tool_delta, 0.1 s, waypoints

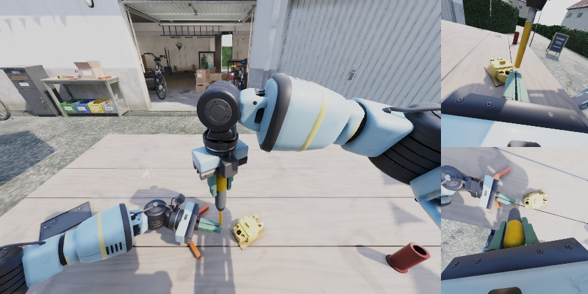R 0 289 249, 0 100 0, 88 0 48, 31. L -9 484 250, 98 15 -13, -13 0 -99, 2. Base. Camera 558, 0 56 83, 100 0 0

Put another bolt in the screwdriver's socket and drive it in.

R498500510500499501470 L500500499500500500499 B500501500
